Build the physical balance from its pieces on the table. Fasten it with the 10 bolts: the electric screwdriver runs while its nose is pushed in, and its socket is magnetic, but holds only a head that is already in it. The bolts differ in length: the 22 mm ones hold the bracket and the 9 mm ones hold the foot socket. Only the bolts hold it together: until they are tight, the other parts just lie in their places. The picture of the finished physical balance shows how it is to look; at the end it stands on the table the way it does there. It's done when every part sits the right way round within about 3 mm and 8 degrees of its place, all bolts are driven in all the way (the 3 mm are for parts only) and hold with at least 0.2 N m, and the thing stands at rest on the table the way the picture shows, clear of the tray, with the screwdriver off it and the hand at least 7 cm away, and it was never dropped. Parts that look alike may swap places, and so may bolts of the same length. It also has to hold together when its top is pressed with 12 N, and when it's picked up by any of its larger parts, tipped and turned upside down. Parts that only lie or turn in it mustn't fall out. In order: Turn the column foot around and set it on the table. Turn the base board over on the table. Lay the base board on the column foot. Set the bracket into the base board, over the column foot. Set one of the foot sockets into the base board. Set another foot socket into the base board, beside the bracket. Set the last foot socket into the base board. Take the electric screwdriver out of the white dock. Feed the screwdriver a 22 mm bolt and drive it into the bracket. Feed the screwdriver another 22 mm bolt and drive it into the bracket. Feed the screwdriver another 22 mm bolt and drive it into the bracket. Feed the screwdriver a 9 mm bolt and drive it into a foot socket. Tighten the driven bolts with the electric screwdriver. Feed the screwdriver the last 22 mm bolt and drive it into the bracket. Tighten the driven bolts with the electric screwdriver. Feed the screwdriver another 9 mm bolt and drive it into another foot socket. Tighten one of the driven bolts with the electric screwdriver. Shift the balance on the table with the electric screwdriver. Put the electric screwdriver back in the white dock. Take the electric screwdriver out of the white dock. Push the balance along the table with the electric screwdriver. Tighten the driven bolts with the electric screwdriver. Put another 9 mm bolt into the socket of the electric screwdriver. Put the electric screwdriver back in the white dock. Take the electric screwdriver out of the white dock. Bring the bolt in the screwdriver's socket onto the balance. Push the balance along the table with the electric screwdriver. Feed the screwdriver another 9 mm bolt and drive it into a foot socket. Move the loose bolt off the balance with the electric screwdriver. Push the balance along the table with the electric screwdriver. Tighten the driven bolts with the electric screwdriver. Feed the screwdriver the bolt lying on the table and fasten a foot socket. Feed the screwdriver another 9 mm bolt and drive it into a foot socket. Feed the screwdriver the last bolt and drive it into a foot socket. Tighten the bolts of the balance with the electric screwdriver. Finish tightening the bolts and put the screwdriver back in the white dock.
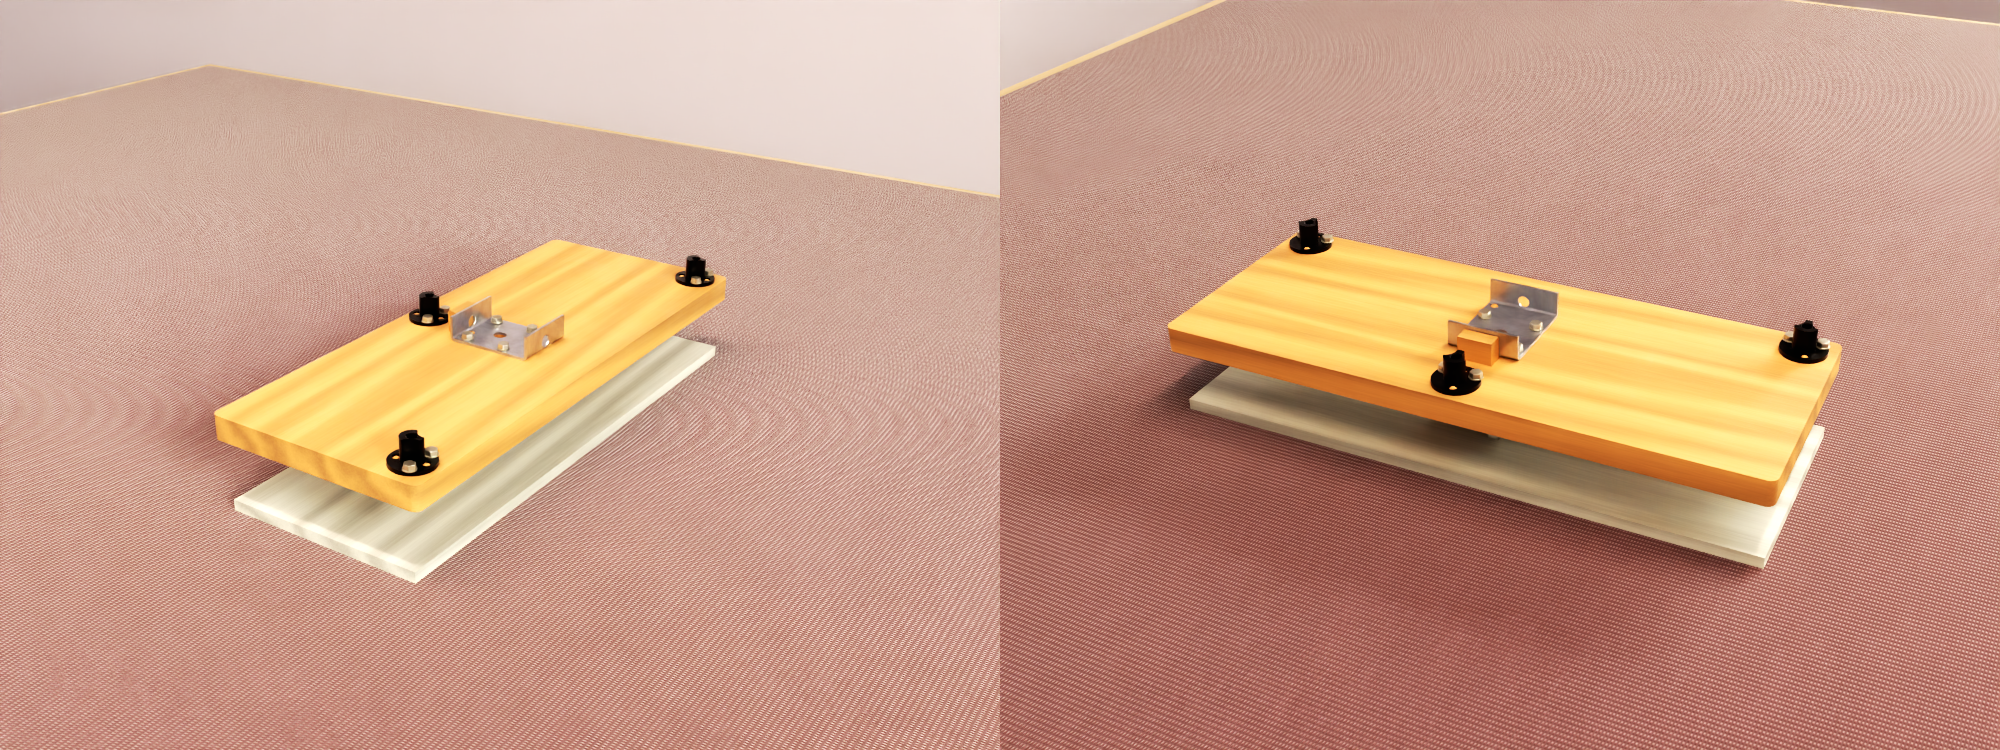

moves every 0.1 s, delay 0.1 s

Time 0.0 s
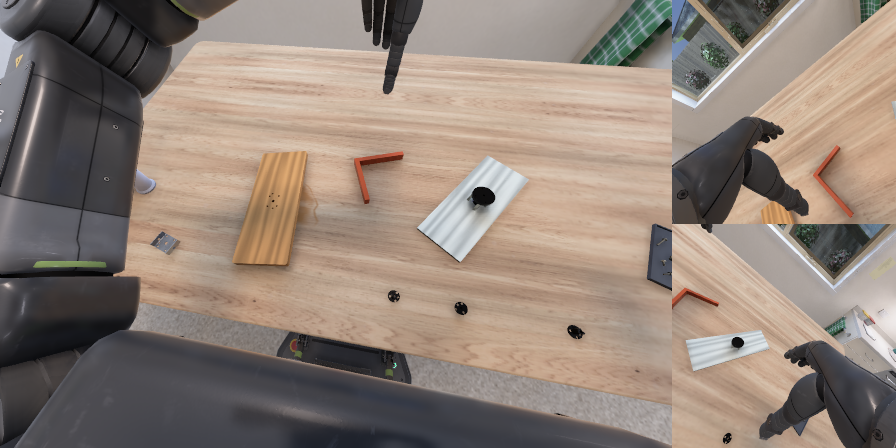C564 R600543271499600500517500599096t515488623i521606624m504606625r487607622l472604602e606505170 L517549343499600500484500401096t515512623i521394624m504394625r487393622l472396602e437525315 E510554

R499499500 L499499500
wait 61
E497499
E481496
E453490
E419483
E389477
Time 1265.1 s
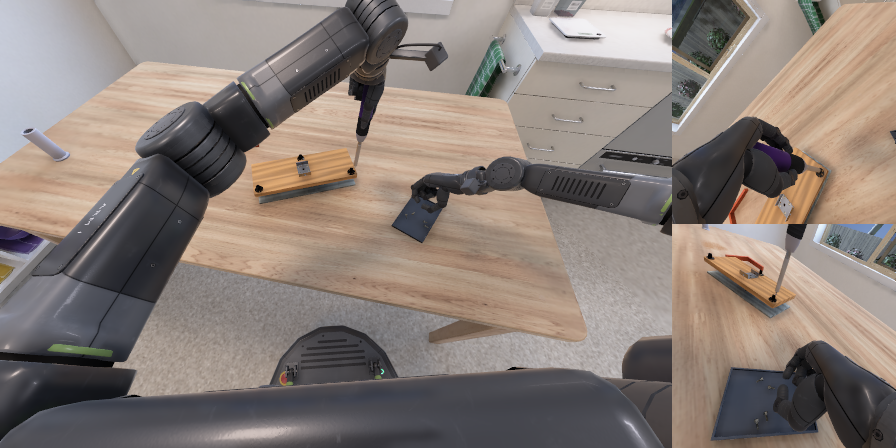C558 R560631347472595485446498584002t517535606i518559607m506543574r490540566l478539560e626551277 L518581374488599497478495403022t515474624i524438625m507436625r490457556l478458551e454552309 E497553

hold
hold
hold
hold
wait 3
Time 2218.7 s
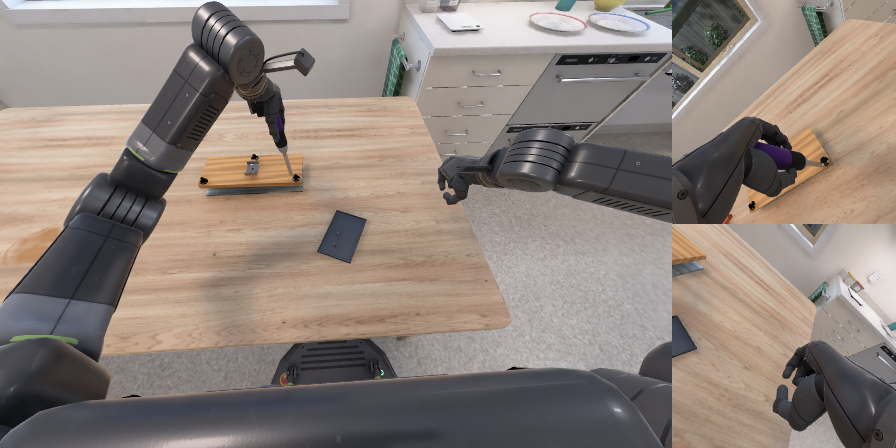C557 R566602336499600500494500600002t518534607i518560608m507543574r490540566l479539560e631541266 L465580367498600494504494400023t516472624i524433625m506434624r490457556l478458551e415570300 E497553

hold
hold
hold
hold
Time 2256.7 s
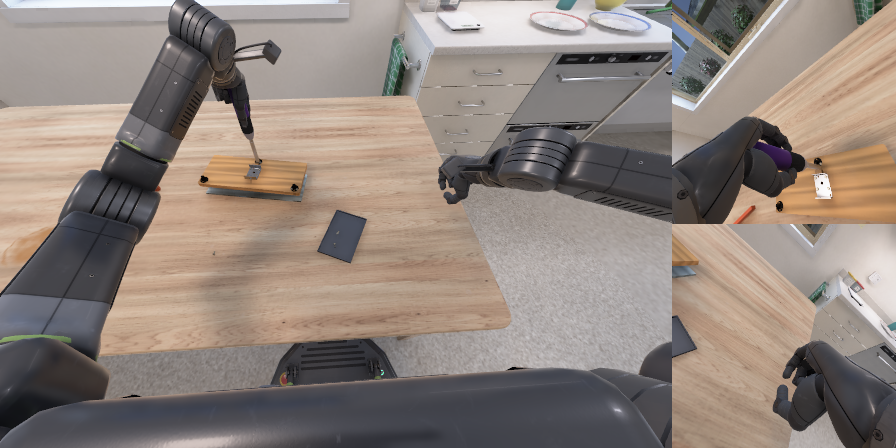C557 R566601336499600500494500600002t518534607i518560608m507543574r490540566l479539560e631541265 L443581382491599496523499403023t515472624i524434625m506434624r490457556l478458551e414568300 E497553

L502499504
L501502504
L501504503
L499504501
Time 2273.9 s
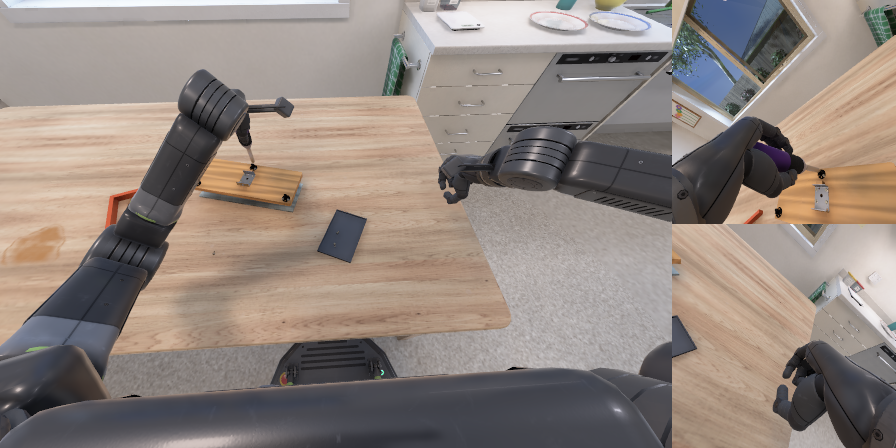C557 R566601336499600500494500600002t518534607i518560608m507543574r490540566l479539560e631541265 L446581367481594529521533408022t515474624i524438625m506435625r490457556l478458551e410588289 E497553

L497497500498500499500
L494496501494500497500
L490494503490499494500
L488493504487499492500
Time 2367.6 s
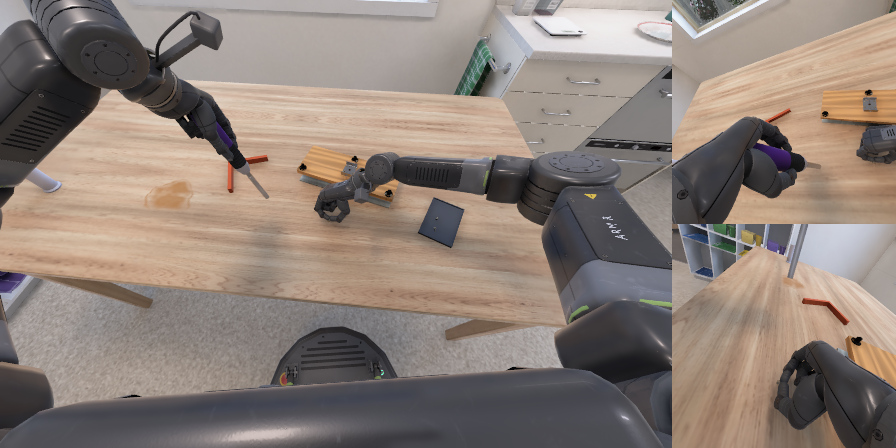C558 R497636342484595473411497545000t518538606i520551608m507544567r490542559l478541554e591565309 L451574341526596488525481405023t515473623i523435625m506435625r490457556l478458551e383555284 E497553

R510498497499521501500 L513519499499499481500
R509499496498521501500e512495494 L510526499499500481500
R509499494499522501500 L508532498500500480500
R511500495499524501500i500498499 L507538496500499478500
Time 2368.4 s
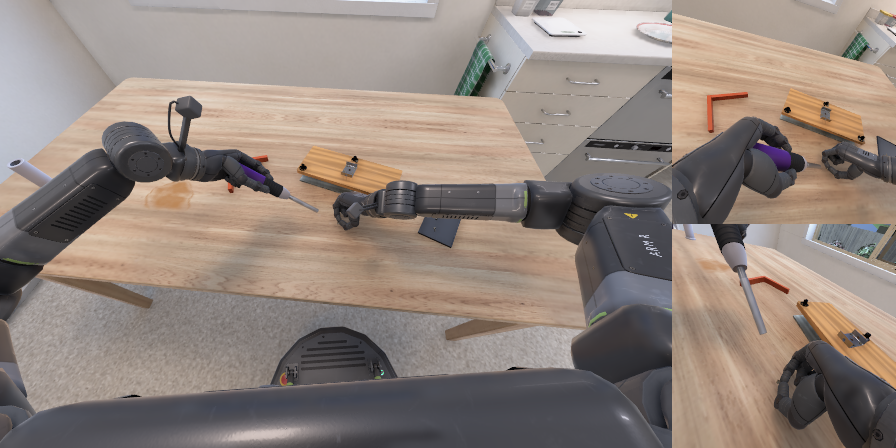C558 R505637339467593487457497590000t518538606i520551608m507544567r490542559l478541554e604570300 L461599340575564487511468406023t515473623i523435625m506435625r490457556l478458551e376577265 E497553

R511501496499526502500 L509535499503501484500
R509503496499522501500e497516495 L508531499504501488500
R506505497499517500500 L506526499505501491500
R504506497500512500500 L506522499505501493500
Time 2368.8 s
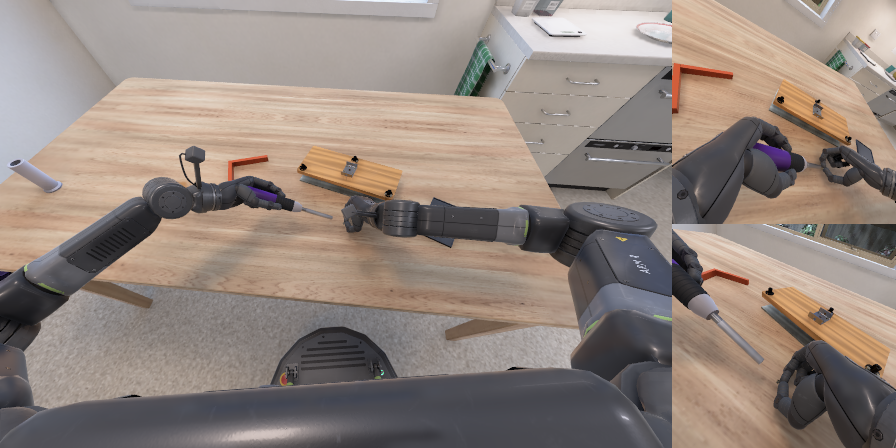C558 R510637339462593499492498600000t519538606i519551608m507544566r490542559l478541554e606579295 L465614340588545487502469405023t514473623i523435625m506435625r490457556l478458551e378587258 E497553

R502505498500507500500 L506519499506502494500t502479494
R501504499 L506517499506502495500
L505515499505502496500e508513496
R500500499500500500500 L504511499504501497500
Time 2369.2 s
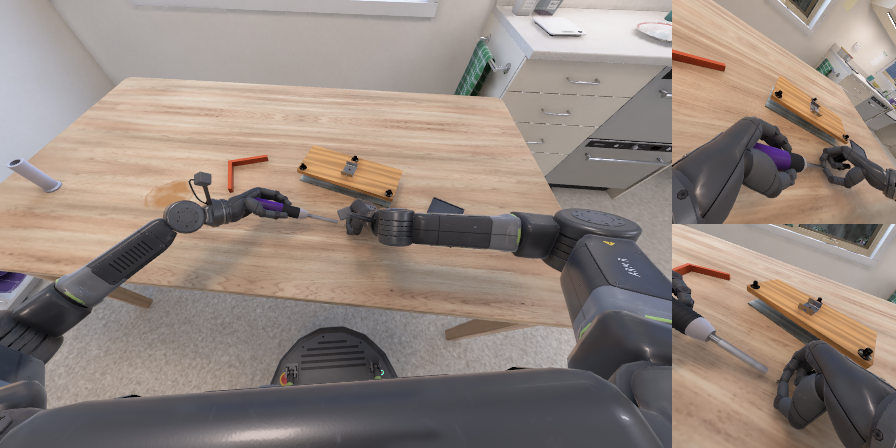C558 R511639338462593503504499600000t519538606i519551608m507544566r490542559l478541554e604582294 L468622340592538488497476403023t514473624i523435625m506435625r490457556l478458551e381594255 E497553

L503507498503501498500
Rt500503498 L503503499
L502500499
hold
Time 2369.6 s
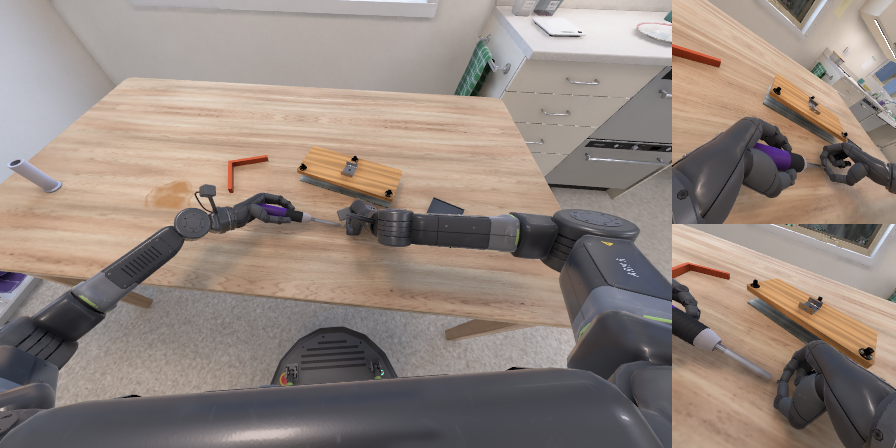C558 R511640339462593502504499600000t519538606i519551608m507544566r490542559l478541554e604583294 L469626340593535488495480402023t514473624i523435625m506435625r490457556l478458551e383597254 E497553

R501498499 Lt503479494
R501499499
hold
hold
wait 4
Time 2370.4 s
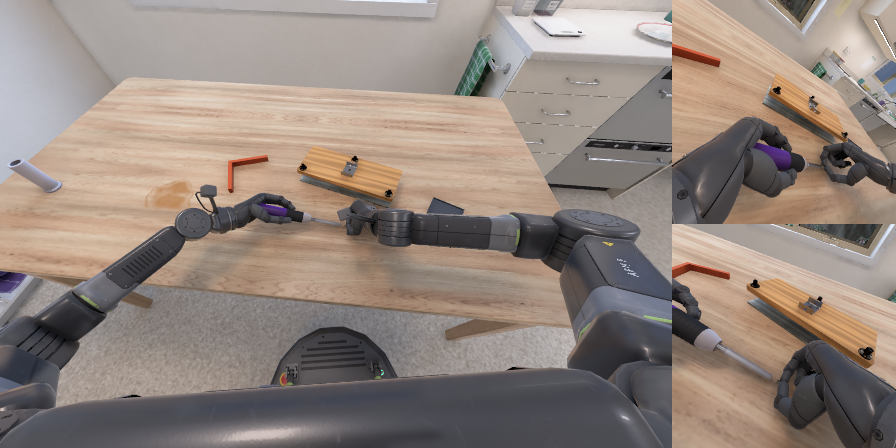C558 R511640338462593502504499600000t518538606i519551608m507544566r490542559l478541554e604583294 L469626340593535488495480402023t515473624i523435625m506435625r490457556l478458551e383597255 E497553

Lt503479493
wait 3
Ri500497498
hold
R500500499 L501498499
R500501499 L502499499500501499500
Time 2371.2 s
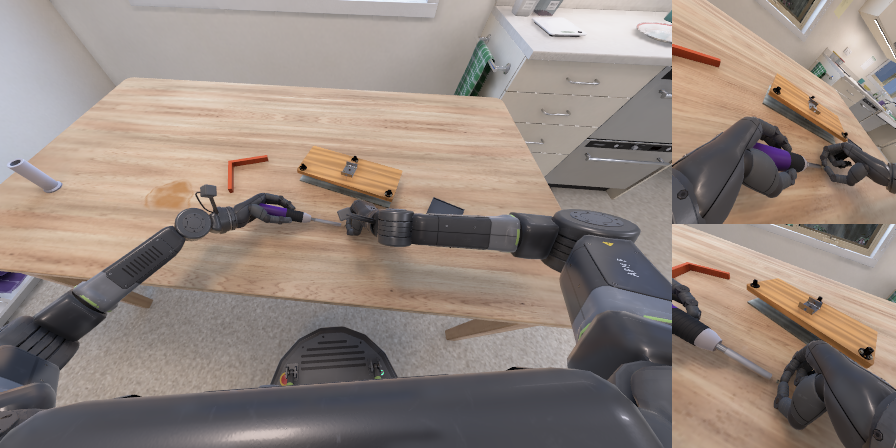C558 R511640338462593502504499600000t518538606i519551608m507544566r490542559l478541554e604583294 L469626340593535488495480402023t515473624i523435625m506435625r490457556l478458551e383597255 E497553

R500501499 L503500500
R500500499501500501500 L503501500
R500500499 L502500499
L501500499
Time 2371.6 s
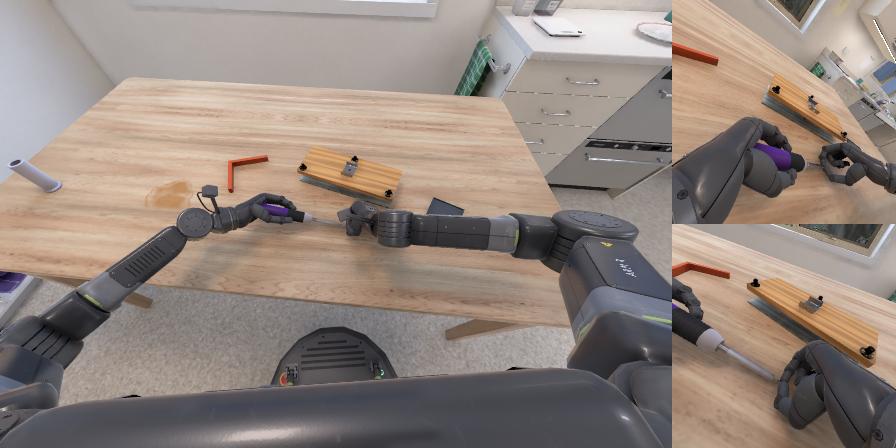C558 R511640339462592503504499600000t518538606i519551608m507544566r490542559l478541554e604583294 L470627340593535487494480402023t515473624i523435625m506435625r490457556l478458551e384598255 E497553

hold
Rt499503499
hold
hold
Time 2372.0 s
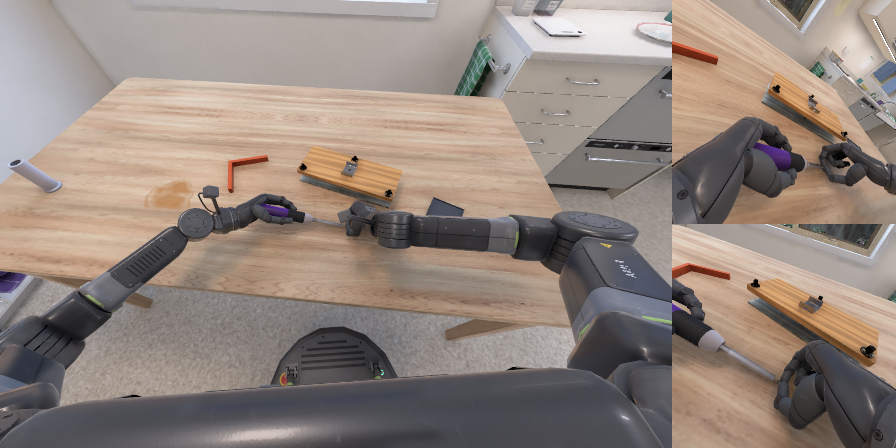C558 R510641338461592503504498600000t518538606i519551608m507544566r490542559l478541554e604583294 L470627340593535487494480402023t515473624i523435625m506435625r490457556l478458551e384599255 E497553

hold
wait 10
R499499500m500500499r500500499
R496499500l500500499
R496499500
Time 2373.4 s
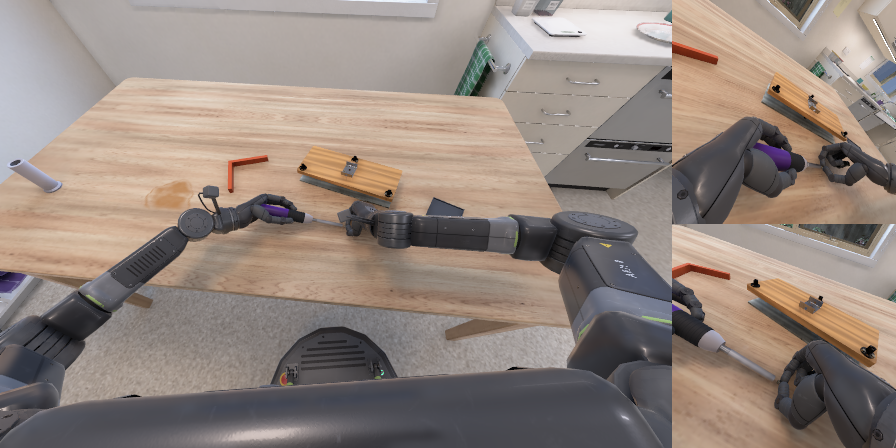C558 R510641339462592503504498600000t518538606i519551608m507544566r490541559l478541554e604583294 L470627340593535487494480402023t515473624i523435625m506435625r490457556l478458551e384599255 E497553

R497499499r500501499
R498499499
hold
R499498499
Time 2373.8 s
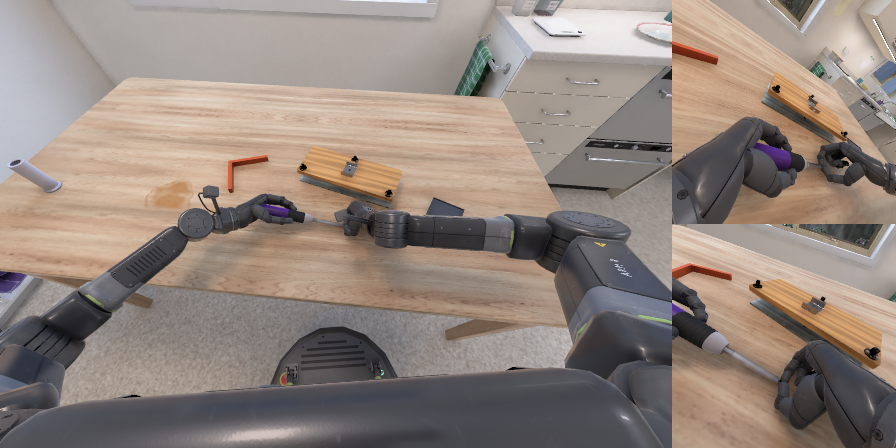C558 R509641339462592503504498600000t517538606i519551608m507544566r490542558l478541553e603584295 L470627340593535487494480402023t515473624i523435625m506435625r490457556l478458551e384599255 E497553

Rt501503498
R500497499
R500497499 L501499499
hold
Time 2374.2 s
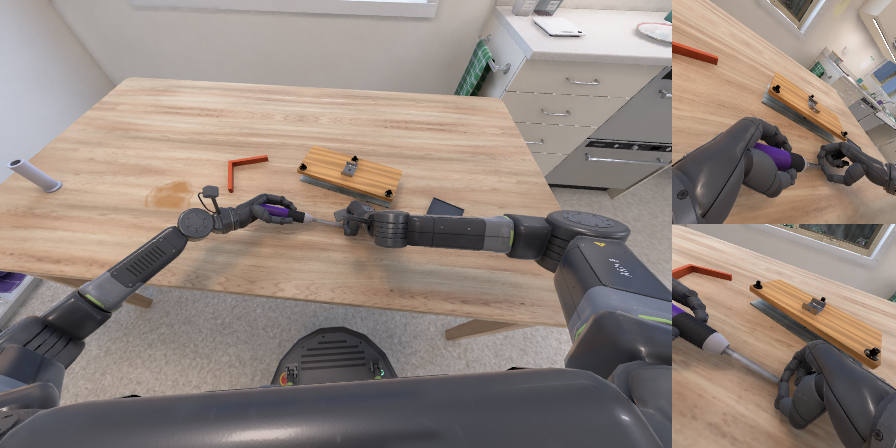C558 R509640339462592503504498600000t518538606i519551608m507544566r490542558l478541553e602584295 L470627340593535487494480402023t515473624i523435625m506435625r490457556l478458551e384599255 E497553

hold
R499499499
hold
R499500499 Li499510497
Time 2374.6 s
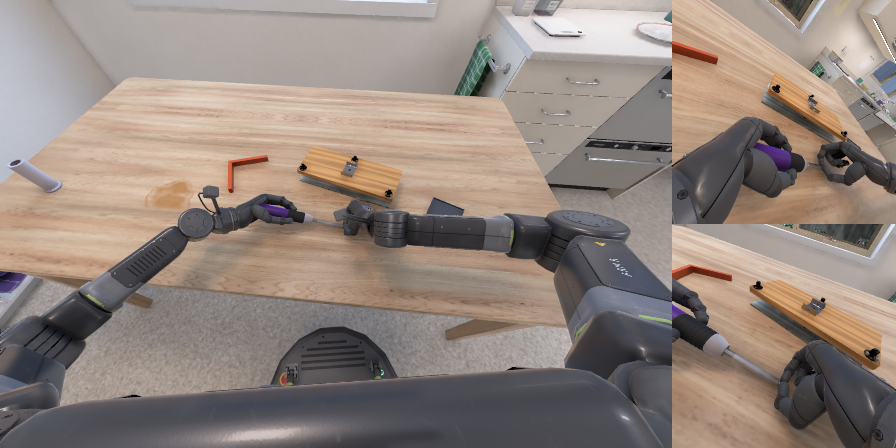C558 R508640339462592503504498600000t518538606i519551608m507544566r490542558l478541553e602584295 L470627340593535487494480402023t515473624i523435625m506435625r490457556l478458551e384599255 E497553

Rt500503499
R500500499
R500500499
hold
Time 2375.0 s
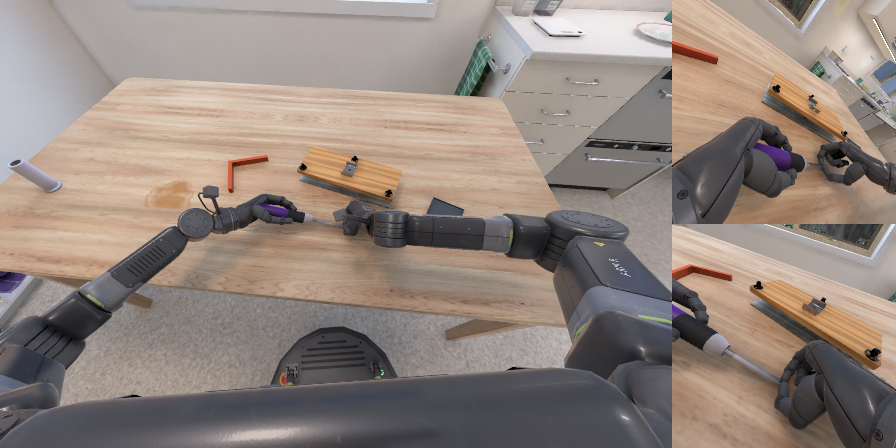C558 R508640339461592503504498600000t518538606i519551608m507544566r490542558l478541553e602584295 L470627340593535487494480402023t515473624i524435625m506435625r490457556l478458551e384599255 E497553

hold
hold
hold
L501498499496498500500i498511497
L501499499490497501500
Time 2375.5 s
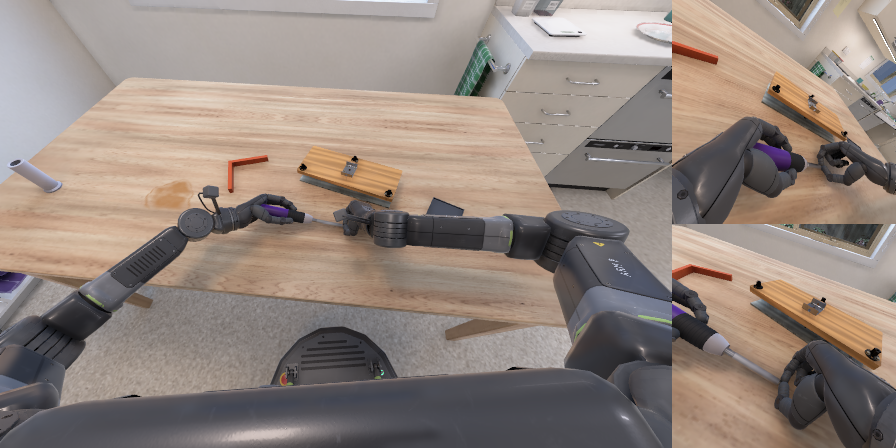C558 R508640339461592503504498600000t517538606i519551608m507544566r490542558l478541553e602584295 L470627340593535487494480402023t515473624i524435625m506435625r490457556l478458551e384599255 E497553

L501499499484495501500
L501499499480494501500
R499499499 L501499499478493501500
L501499499478493501500
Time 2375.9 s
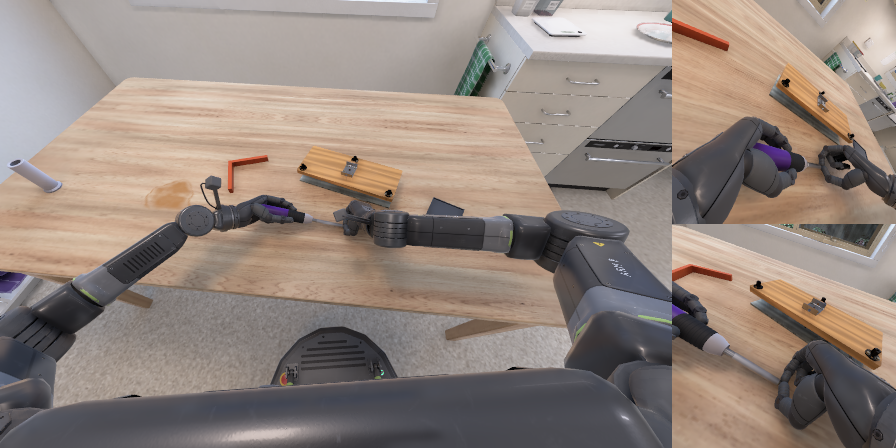C558 R508641339461592503504498600000t517538606i519551608m507544566r490542558l478541553e602584295 L470627340593533486500462408023t515473624i523435625m506435625r490457556l478458551e382594258 E497553

L501499499478492501500
L501499499477492501500
L501499499477493501500
L501500499477493501500
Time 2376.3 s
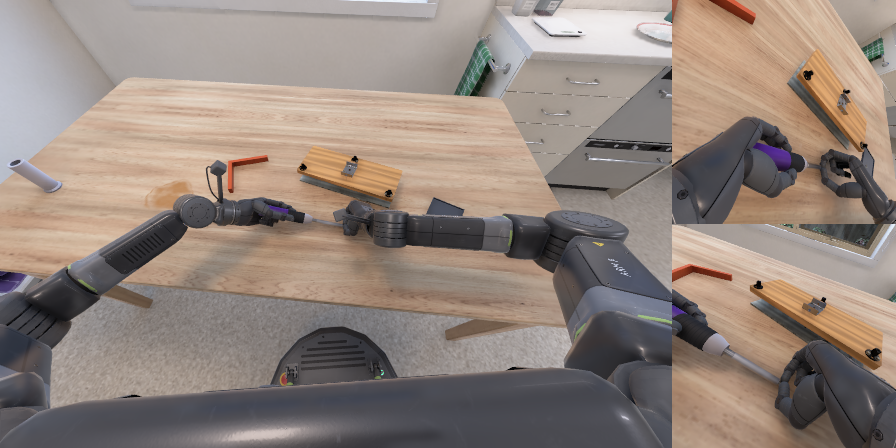C558 R508641339462592503504498600000t517539606i519551608m507544566r490542558l478541553e602584295 L470627340594530486510435424023t515473624i523435625m506435625r490457556l478458551e382591262 E497553

L501500499478493501500
R499499498 L501500499478493501500
L501499499480494501500e504494514
R500500499 L501499499484495501500
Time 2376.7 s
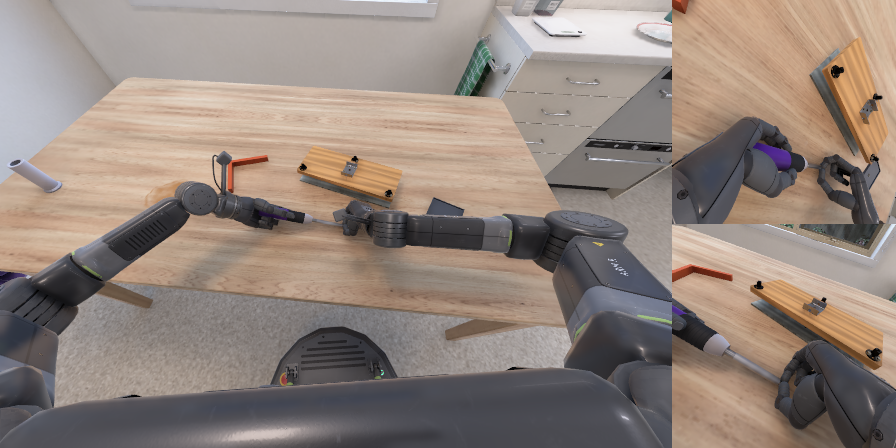C558 R508641339461592503504498600000t517539606i519551608m507544566r490542558l478541553e602584295 L470628340596526487517414453023t515473624i523435625m506435625r490457556l478458551e384588269 E497553

R500499499 L501499500496499500500
L501498500508502500500
L501498499518505500500
R499498499 L501498499522506500500
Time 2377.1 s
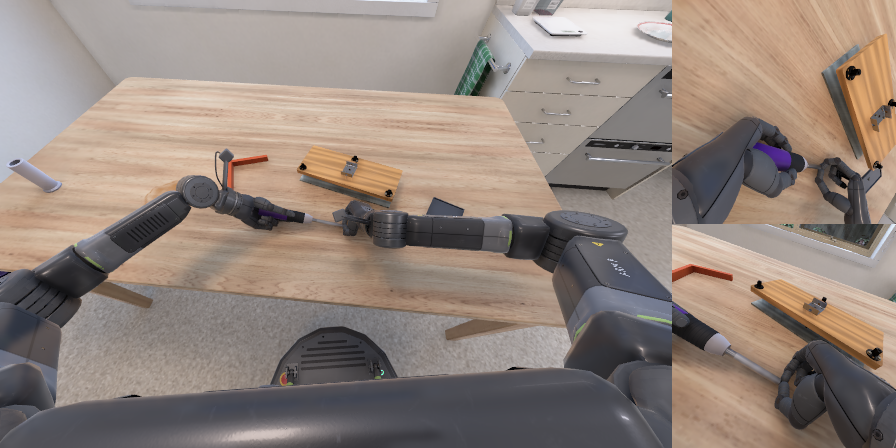C558 R508640338461592503504498600000t517539606i519551608m507544566r490542558l478541553e602584295 L470627339596526487517413454023t515473624i523435625m506435625r490457556l478458551e383588268 E497553

L501498499523507500500
R499499500 L501498499523507500500
L501498499523507499500
R500500500 L501498499523506499500
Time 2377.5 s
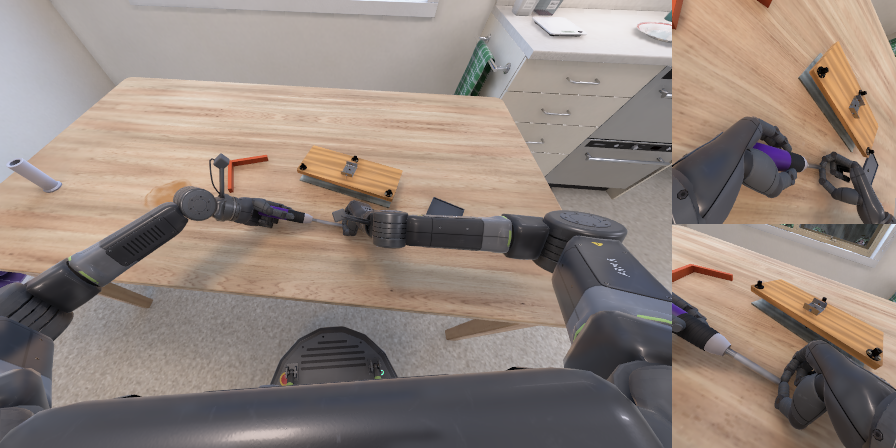C558 R508640339462592503504498600000t517538606i519551608m507544566r490542558l478541553e602584295 L470627340595529486512429431023t515473624i523435625m506435625r490457556l478458551e382590264 E497553

L501498499522506499500
L501498499522507500500
R499499499 L501498499523507500500
L501498499522507499500
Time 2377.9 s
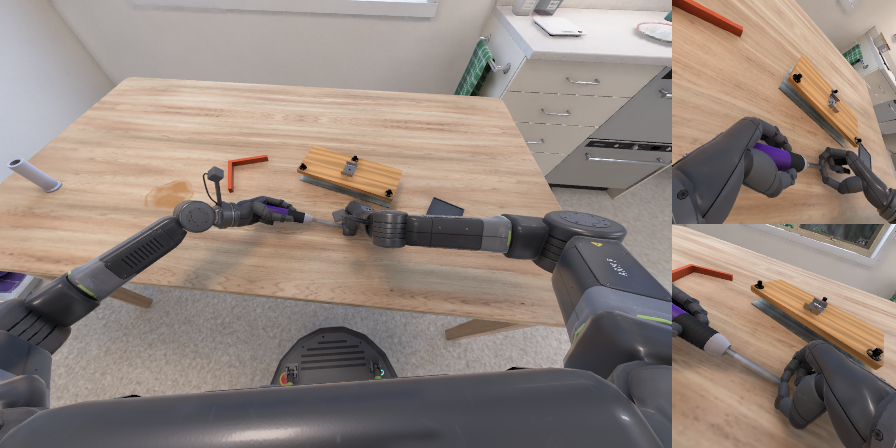C558 R508641339461592503504498600000t517538606i519551608m507544566r490542558l478541553e602585295 L470627340594532486503453412023t515473624i523435625m506435625r490457556l478458551e382593259 E497553

L501499499518506499500
L502499499514504499500
L502499499508502500500
Lt502479493
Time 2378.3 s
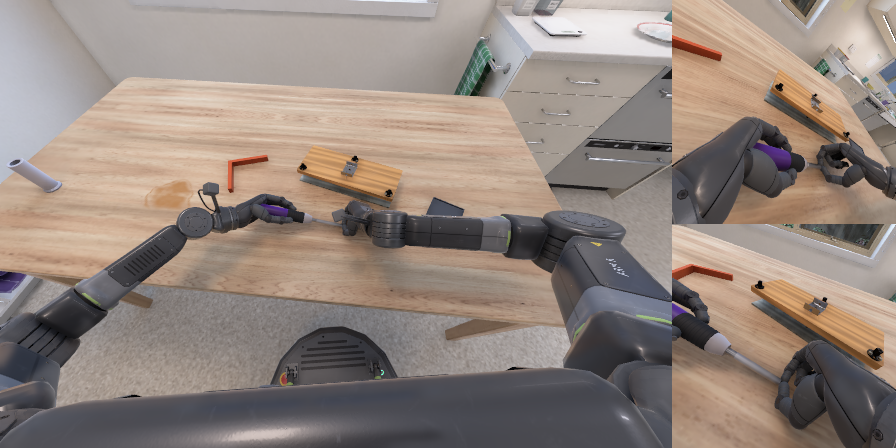C558 R508641339462592503504498600000t517539606i519551608m507544566r490542558l478541553e602585295 L470627340593535487495478403023t515473624i523435625m506435625r490457556l478458551e384598255 E497553

Rt501503499 L502499499501500500500
hold
hold
hold
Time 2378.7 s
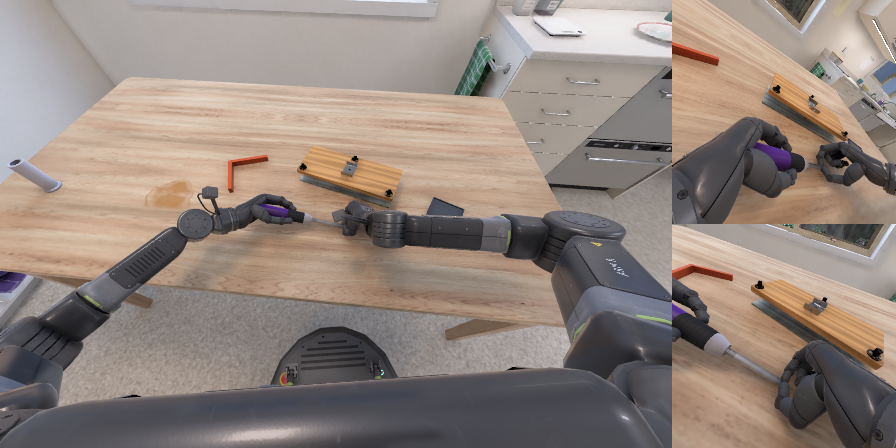C558 R508641339462592503504498600000t517539606i519551608m507544566r490542558l478541553e602585295 L470627340593535488494481402023t515473624i523435625m506435625r490457556l478458551e384598255 E497553

R500500500t501502499
R502500500m500500501r500500501l501500501
R503499500i501497498r500499502l501499501
R506499499t500501500m499500502l501499502e504495500 Lm500509496
R508499499i500498499m499500502r500499502
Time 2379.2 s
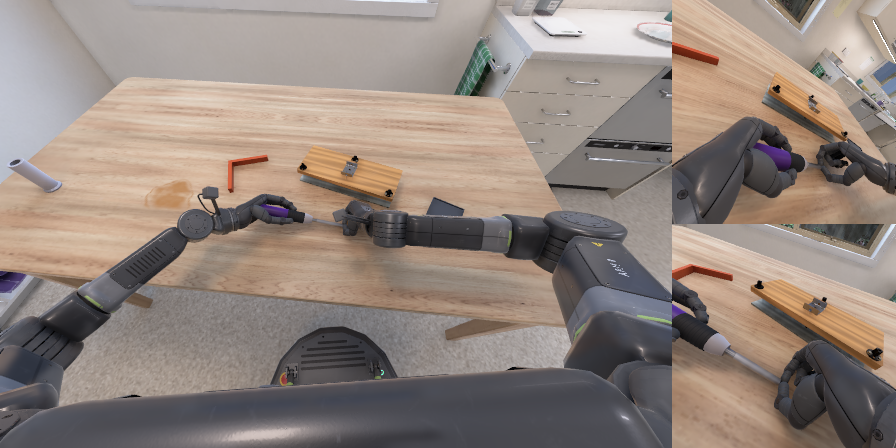C558 R508641339461592503504498600000t518538606i519551608m507544566r490542560l479540554e602584295 L470627340593535488494481402023t515473624i523435625m506435625r490457556l478458551e384599255 E497553

R510499499m500499503l500500502
R510498499r500500502
R508498499i500499500m500500502l500500502
R506499499
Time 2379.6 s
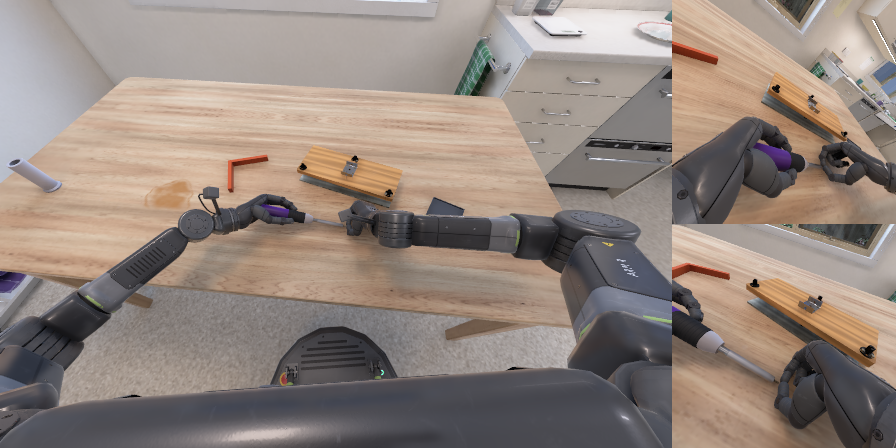C558 R512640339462592503504498600000t518539606i519550607m507543569r490541562l479540556e605582293 L470627340593535488494481402023t515473624i523435625m506435625r490457556l478458551e384599255 E497553

Rm500500501r500500501
R501499499m500500501
hold
hold
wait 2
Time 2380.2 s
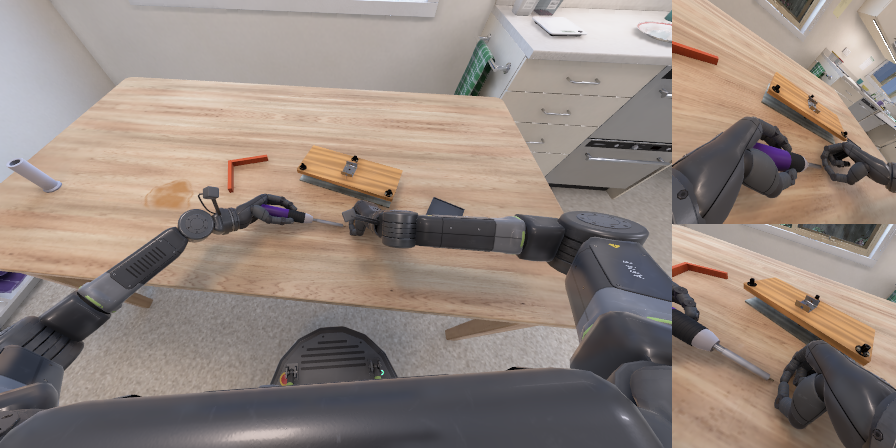C558 R513640339462592503504498600000t518539606i519550608m507543570r490541563l479540557e606582293 L470627340593535488494481402023t515473624i523435625m506435625r490457556l478458551e384599255 E497553

hold
hold
hold
hold
hold
hold
hold
hold
hold
hold
hold
hold
hold
hold
Lm500509497
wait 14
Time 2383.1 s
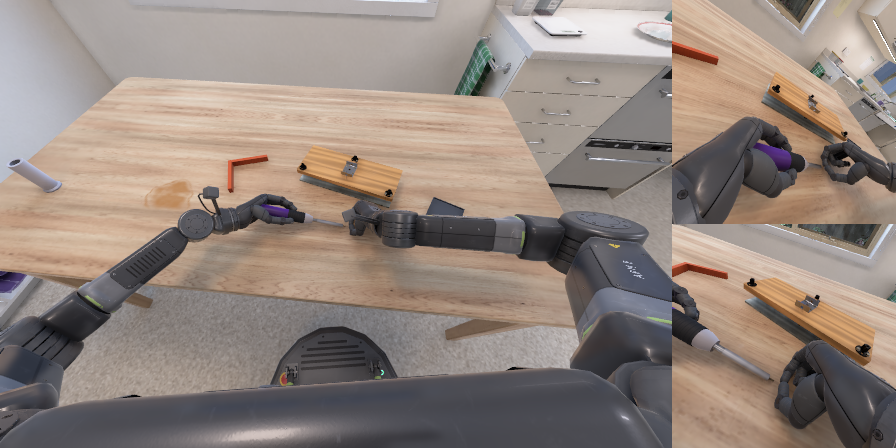C558 R513640339462592503504498600000t518539606i519550608m507543570r490541563l479540557e606582293 L470627340593535488494481402023t515473624i523435625m507435625r490457556l478458551e384598255 E497553

hold
hold
hold
hold
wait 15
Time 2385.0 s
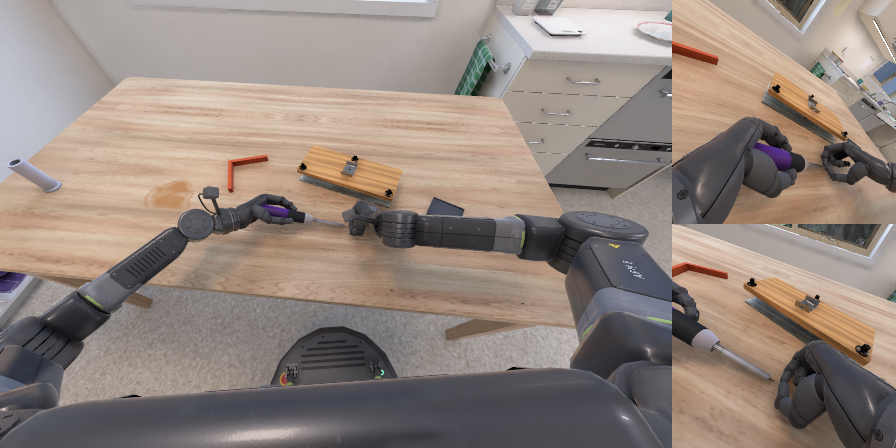C558 R513640339462592503504498600000t518539606i519550608m507543570r490541563l479540557e606582293 L470627340593535488494481402023t515473624i523435625m507435625r490457556l478458551e384598255 E497553

hold
hold
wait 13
R501498499 L500497499
R501497499 L500496499
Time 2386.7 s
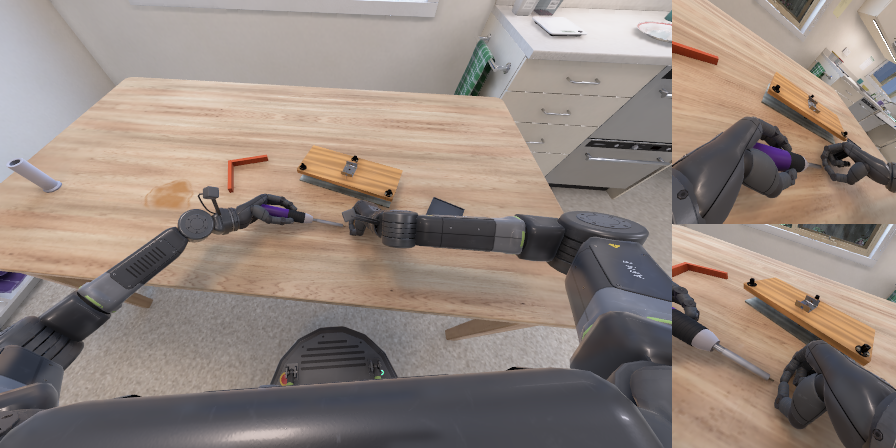C558 R513640339462592503504498600000t518539606i519550608m507543570r490541563l479540557e606582293 L470627340593535488494481402023t515473624i523435625m507435625r490457556l478458551e384598255 E497553

R502494499i500500499m500500501 L500492500500500501500
R503491499t500502500i500501500m500500502r500500501l500499501 L500487501500501503500
R506488499500502500500t500497500i499507500m500500502r500500502l500500502 L501478502501501505500m499509496e491481510
R509485499500504500500t500499500i499506500m500500502r500500502l500500502 L502470504501501508500
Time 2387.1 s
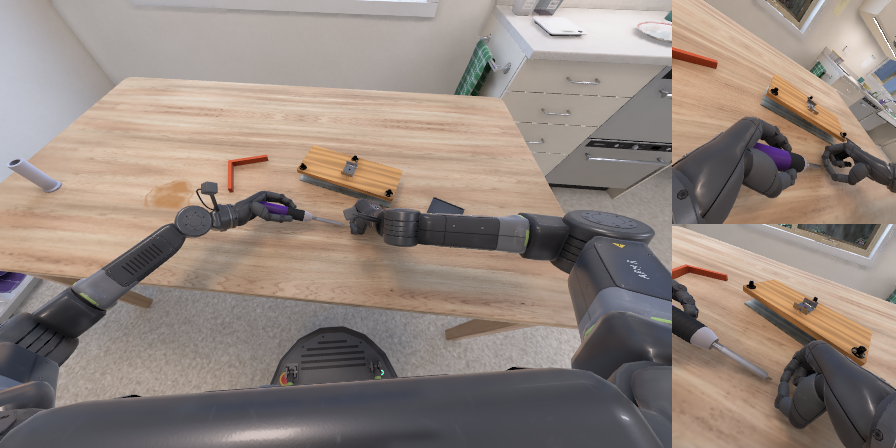C558 R513638338461592503504498600000t518539606i519551608m507543572r490541564l479539558e607581293 L470624340592537487494481402023t515473624i523435625m507435625r490457556l478458551e383597256 E497553

R515484499500509500500t500496500i499507500m500500502 L503461507502501511500
R520485497499514499500r500499501l500499501 L503456510502501515500
R526489495499520499500r500499501 L504452511503501517500
R532493494499524499500e507500493 L504451512502501518500
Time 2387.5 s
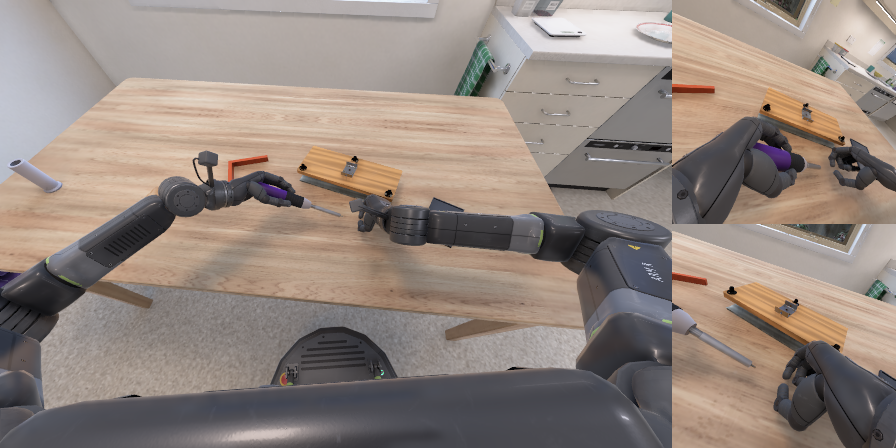C558 R521632338463593509523499597001t518535606i518559608m507543574r490540566l479539560e610580291 L471607344582555488497483402023t515473624i523435625m506435625r490457556l478458551e380584266 E497553

R535496494499527500500 L506453514502502519500
R537497494499529500500 L507455518503502521500
R538498494499530499500 L508460523504502524500m500509497
R539498494499530499500e503503496 L509463530504502527500
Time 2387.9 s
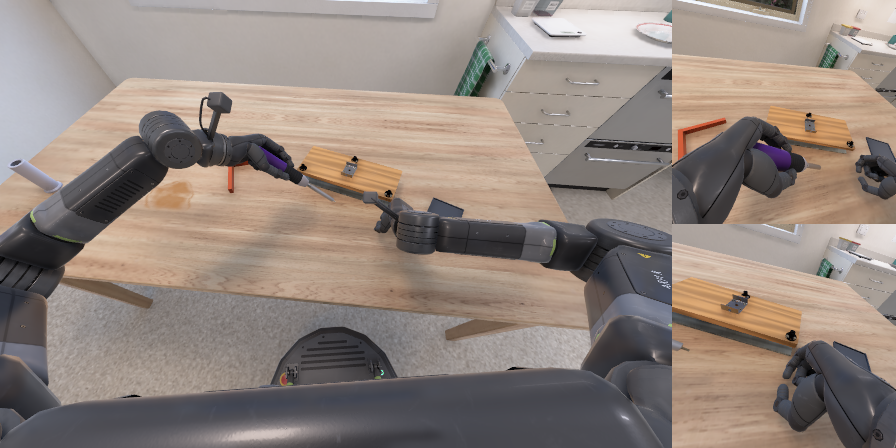C558 R534631336468593520554500584001t518535606i518559608m507543574r490540566l479539560e612581288 L472593351566574488499486401023t515473624i523435625m506435625r490457556l478458551e384577277 E497553

R538499494498530499500 L511467536504502529500
R538500495498530498500 L512471539504502532500
R538500496498530498500 L513477539505502532500
R538499496499530498500 L513484539505503531500
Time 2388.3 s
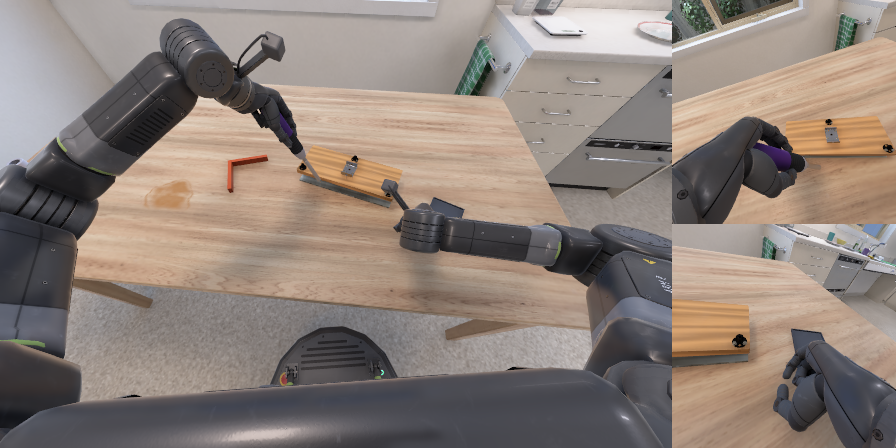C558 R550631335480594529583501555001t518535606i518559608m507543574r490540566l479539560e613582286 L475581365530595491501491400023t515473624i523435625m506435625r490457556l478458551e399563297 E497553

R537499496499530498500e501501497 L513492534504503528500e549468526
R535499496499529498500e501495501 L511498527504502523500
R531498497499525498500e503485506 L507502517503501516500
R526498496499521498500e504479509 L504504509502501509500
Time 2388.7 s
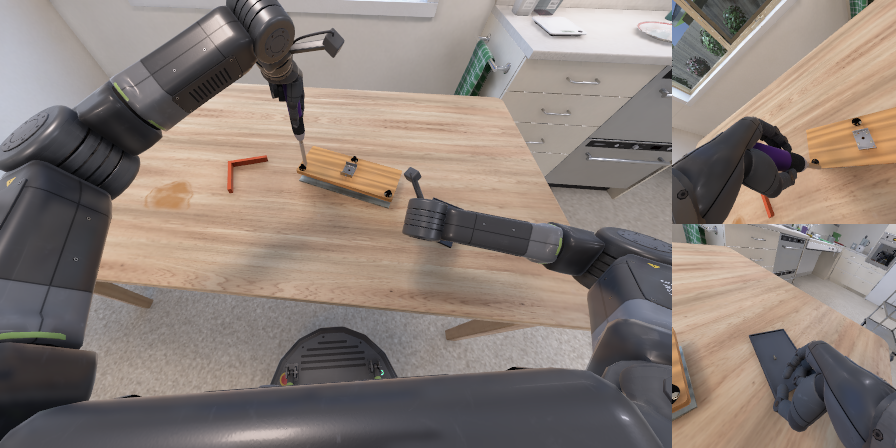C558 R565631333495594532598500517001t518535606i518559608m507543574r490540566l479539560e613582284 L478579378495600496500496400023t515473624i523435625m506435625r490457556l478458551e418550308 E497553

R518498497499516499500e503480508 L501503504501500504500
R511498497499510499500 L499503501501500501500
R506498499499506499500e500493503 L499502499
hold
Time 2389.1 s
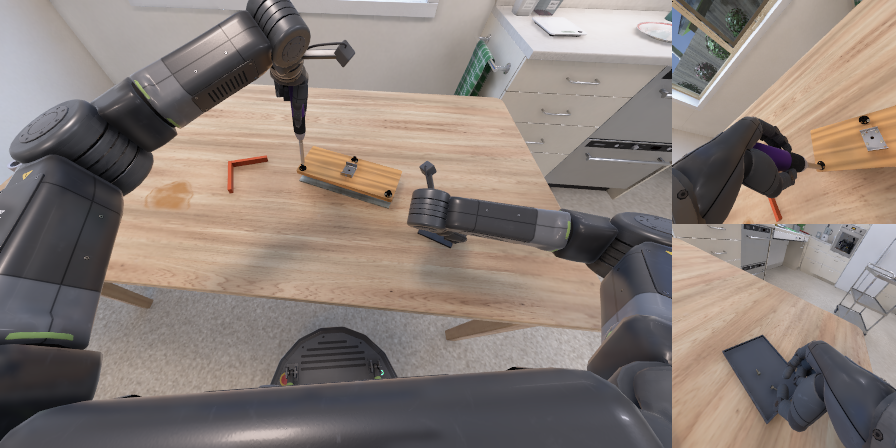C558 R573631332502595532600498498001t518535606i518559608m507543574r490540566l479539560e615576287 L479581380489599497500497400023t515473624i523435625m506435625r490457556l478458551e423549309 E497553

Lt501479493
hold
R499499499
hold
hold
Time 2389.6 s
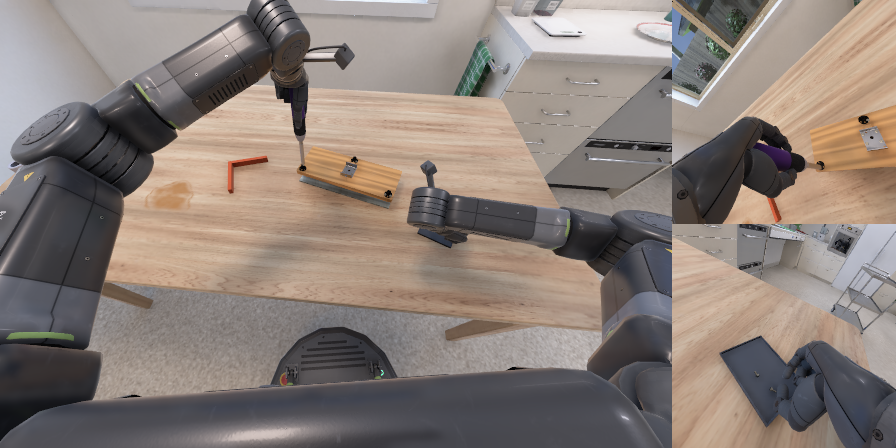C558 R573631333503595531600498496001t518535606i518559608m507543574r490540566l479539560e615575287 L479581380489599497500497400023t515473624i523435625m506435625r490457556l478458551e422549309 E497553

Li499511496
hold
hold
hold
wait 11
